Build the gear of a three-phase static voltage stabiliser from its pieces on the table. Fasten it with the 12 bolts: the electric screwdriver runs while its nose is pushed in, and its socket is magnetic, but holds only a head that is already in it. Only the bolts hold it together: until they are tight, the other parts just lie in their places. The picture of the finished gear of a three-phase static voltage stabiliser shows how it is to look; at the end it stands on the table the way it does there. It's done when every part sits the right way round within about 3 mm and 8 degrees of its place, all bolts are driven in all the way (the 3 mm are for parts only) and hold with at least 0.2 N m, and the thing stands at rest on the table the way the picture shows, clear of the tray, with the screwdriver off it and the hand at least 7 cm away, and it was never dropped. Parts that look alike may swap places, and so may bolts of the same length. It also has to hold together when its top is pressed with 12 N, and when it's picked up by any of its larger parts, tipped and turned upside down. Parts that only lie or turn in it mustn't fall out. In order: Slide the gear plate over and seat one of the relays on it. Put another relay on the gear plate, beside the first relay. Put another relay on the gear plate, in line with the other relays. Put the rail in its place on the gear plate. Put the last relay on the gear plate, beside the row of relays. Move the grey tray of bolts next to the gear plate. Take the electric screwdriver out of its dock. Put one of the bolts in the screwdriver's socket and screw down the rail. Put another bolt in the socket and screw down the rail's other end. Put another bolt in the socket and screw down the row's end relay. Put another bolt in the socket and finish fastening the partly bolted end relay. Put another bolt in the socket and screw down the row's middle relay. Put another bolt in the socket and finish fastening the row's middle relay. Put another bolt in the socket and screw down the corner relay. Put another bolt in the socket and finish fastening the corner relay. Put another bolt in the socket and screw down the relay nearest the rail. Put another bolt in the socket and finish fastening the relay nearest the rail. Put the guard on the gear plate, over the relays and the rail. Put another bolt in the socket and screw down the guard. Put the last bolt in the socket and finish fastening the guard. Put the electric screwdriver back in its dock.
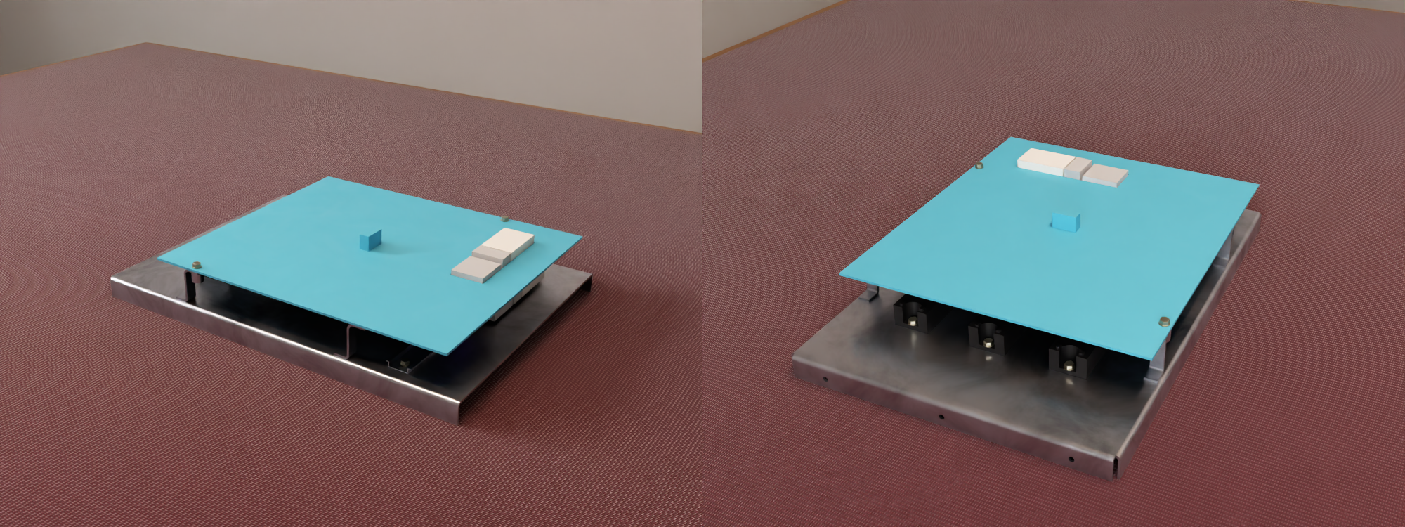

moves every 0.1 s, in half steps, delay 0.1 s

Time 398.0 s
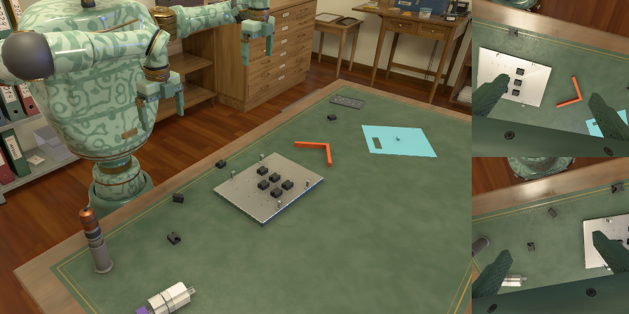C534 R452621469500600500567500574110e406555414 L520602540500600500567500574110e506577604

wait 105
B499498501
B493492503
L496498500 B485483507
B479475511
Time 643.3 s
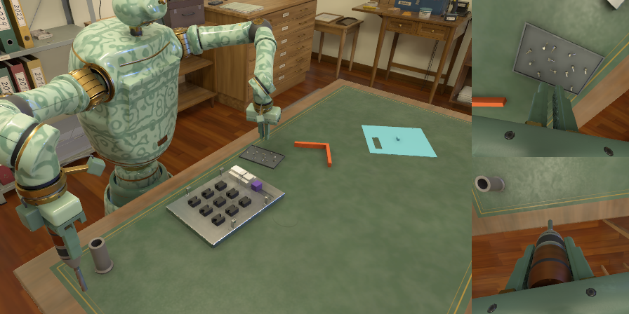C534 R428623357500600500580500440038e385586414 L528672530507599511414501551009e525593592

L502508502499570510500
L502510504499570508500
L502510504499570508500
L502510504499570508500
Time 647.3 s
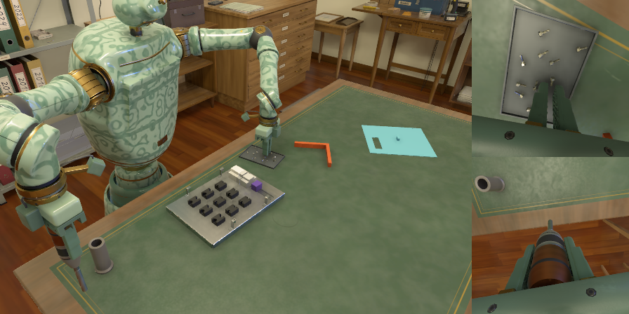C534 R428623357500600500580500440038e385586414 L530690531500600500550500587009e526601594

L500508502
L500506502
hold
L498502502500500500491
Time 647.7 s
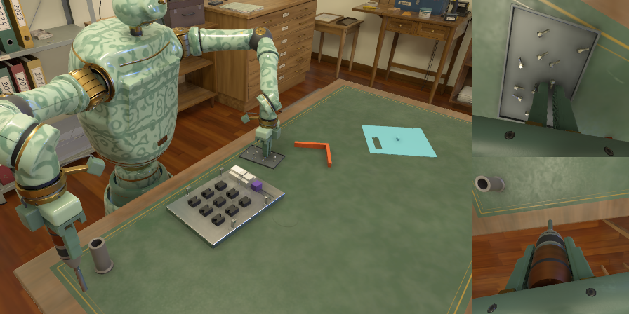C534 R428623357500600500580500440038e385586414 L531692531500600500550500587009e526602594

hold
hold
L500500502
hold
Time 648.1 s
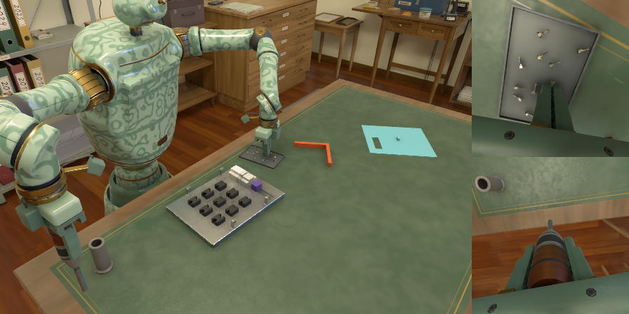C534 R428623357500600500580500440038e385586414 L531692531500600500550500587002e526602594

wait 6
R502496506 L500496500
R505496516500504500500 L498488500
R511496533500508500500 L498476500
R521498558500514500500 L498460502498498502500
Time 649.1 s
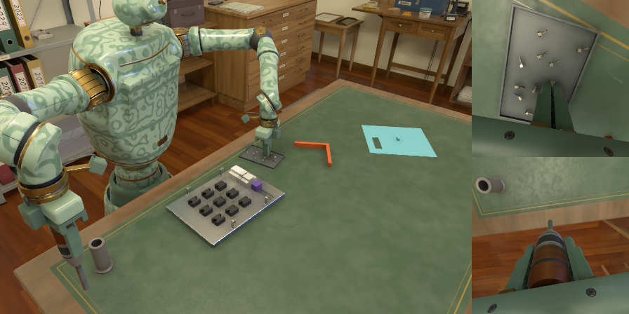C534 R429624360500600500579500439038e383587414 L530690531500600500550500587002e526600595

R530498577500518500500 L494452500496492506500
R535496585500520500500 L484456495487480513500
R537496587502522498500 L475468490478466522500
R537498585502522498500 L469478485474458530500
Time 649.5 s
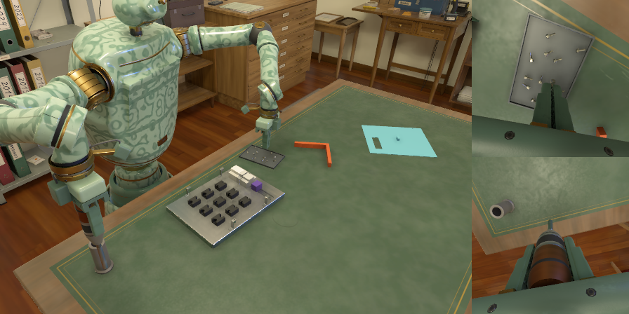C534 R436624376500600499570499428038e377590414 L528681530493599493539509592002e525599602

R539498587502522500500 L465480481471454534500
R539498591502522500500 L465478481471454536500
R539496593502522500500 L467478481471454538500
R535498591502522500500 L467480481473456542500
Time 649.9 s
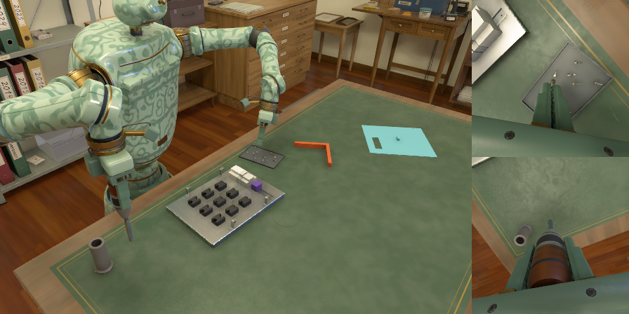C534 R445624395500600499556499417038e378591413 L521676526475591467500534594002e524607614

R535500589502522500500 L467482481476458546500
R537498585502522498500 L468482479478460548500
R541496586500522498500 L467482481480462553500
R539496587500522500500 L467482483480466555500
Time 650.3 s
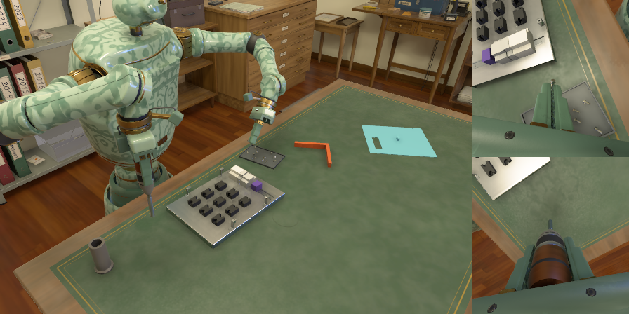C534 R453624414500600499542499409038e385589413 L514672521460572443458541581002e521616622

R537496589502522500500e546482502 L465482485482468555500
R537496589502522500500 L465484487485472559500
R539496587502522500500 L465484487485478559500
R541500586502522498500 L469486487485480557500
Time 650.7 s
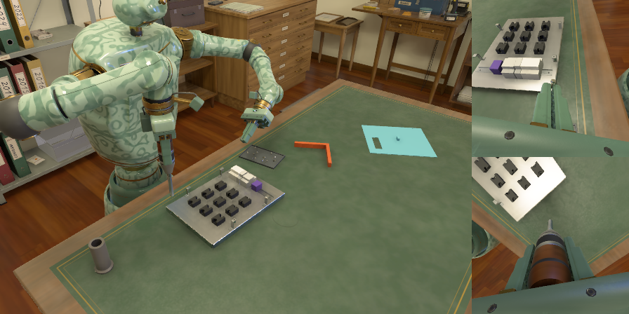C534 R462624433500600499526499403038e397585413 L506668518450544426426523564002e516627627

R539502585500522498500 L473490490488482551500
R537502587500522500500 L481492492491488537500e485530507
R539500587502522500500 L488496497494492522500
R541498588502522500500 L494500500497496510500
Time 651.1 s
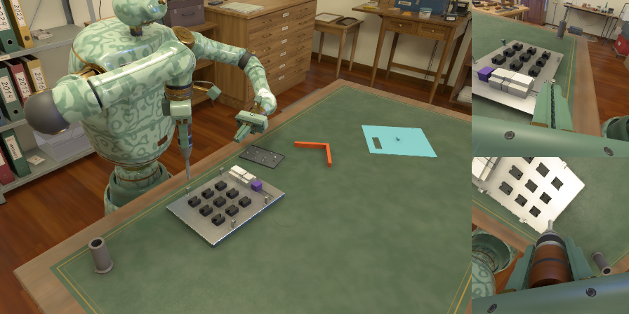C534 R471625452500600499509499400038e413584416 L502666516448522417416501554002e513634629

R541496588502522500500
R541496590500522498500
R543498592500522498500
R545498592502522500500
